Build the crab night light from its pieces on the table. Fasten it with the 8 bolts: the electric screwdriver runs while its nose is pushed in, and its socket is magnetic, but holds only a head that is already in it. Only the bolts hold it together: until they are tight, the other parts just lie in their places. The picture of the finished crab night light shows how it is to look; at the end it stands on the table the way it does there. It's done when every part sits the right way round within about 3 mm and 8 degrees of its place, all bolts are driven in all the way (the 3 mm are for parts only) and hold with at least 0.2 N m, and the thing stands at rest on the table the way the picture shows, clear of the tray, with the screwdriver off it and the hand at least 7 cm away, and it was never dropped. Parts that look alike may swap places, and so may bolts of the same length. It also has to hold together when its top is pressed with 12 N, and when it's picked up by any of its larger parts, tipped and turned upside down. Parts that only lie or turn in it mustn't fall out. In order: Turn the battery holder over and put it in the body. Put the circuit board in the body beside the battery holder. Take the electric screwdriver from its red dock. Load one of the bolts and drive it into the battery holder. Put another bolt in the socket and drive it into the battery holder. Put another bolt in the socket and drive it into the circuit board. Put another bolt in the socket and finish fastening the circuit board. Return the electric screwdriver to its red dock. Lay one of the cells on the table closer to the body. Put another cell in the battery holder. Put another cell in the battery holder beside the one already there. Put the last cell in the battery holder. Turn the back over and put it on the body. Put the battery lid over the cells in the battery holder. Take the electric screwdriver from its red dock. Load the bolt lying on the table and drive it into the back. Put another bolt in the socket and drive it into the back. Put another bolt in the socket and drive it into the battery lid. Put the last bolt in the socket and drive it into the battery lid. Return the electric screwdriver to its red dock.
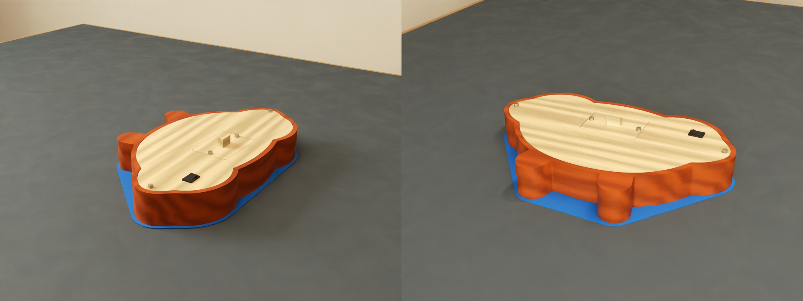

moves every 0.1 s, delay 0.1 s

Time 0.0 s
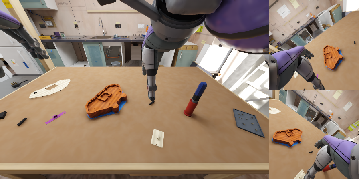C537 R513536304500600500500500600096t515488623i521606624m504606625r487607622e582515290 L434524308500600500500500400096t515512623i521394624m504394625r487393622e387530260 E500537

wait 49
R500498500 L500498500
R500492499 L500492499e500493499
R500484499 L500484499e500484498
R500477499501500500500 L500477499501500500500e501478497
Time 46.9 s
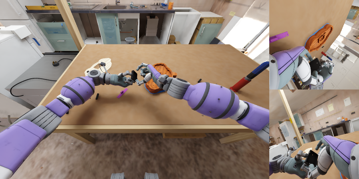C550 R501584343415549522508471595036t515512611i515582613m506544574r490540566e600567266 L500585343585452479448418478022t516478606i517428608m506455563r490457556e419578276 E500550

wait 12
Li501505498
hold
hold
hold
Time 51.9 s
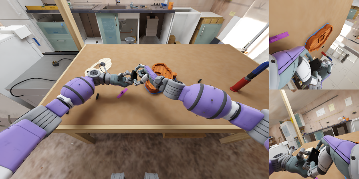C551 R498587343415549520505470595028t516517607i516577608m506544564r490542557e599570268 L500586342585452480448418477023t517479607i517427608m506455563r490457556e421579275 E500550

Lt499503500i500497500
Lt499504501i499496500
Lm500501505r500502504
Lm500502507r500501505
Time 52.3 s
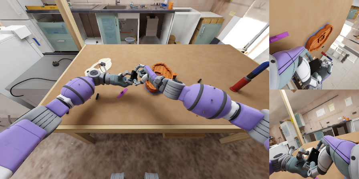C551 R498586343415549520505470595028t516517607i516577608m506544564r490542557e599570268 L500586342585452480448418477029t516483607i516423608m506455563r490457556e421579275 E500550

Lm500502508r500501505
Lm500500506r500501506
Lm500499505r500501505
Lr500501504
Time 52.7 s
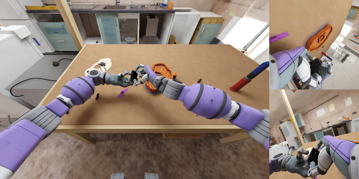C551 R498587343415549520505470595028t516517607i516577608m506544564r490542557e599570268 L500586342585452480448418477030t516485607i516422608m506457572r490459563e421579275 E500550

hold
Rt501505499
hold
hold
hold
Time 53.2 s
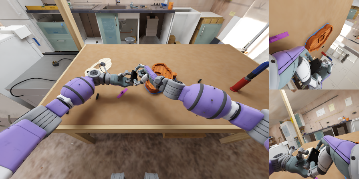C551 R498587343415549520505470595028t516517607i516577608m506544564r490542557e599570268 L500586342585452481448418477030t516485607i516422608m506456574r490460566e421579275 E500550

Ri500496499
hold
hold
hold
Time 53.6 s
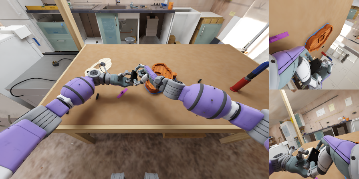C551 R498587343415549520505470595028t516517607i516577608m506544564r490542557e599570268 L500586342585452481448418477030t516485607i516422608m506456574r490460566e421579275 E500550

hold
hold
hold
hold
hold
hold
hold
hold
Rt500505498
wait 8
R502499499 L498502501
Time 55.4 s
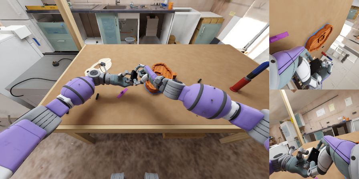C551 R498587343415549520505470595027t517519607i516578608m506544564r490542557e599570268 L500586342585452481448418477030t516485607i516422608m506456574r490460566e421579275 E500550

R508496499 L493505502
R512494500499500500500t499503499 L487508503
R513495501498501498500 L480512504
R513499505496502495500 L476512505501500502500
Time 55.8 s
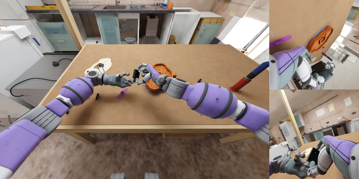C551 R502585343415549520505471595028t516518607i516577608m506544564r490542557e601568267 L496588343585452481448418477030t516485607i516422608m506456574r490460566e421579275 E500550

R515503511494504491500 L475507504502501505500
R517507516493505488500e504468515 L476500501505502508500e485486502
R518508517492505487500 L479493497508503512500
R519508519491506486500 L480488495509503514500
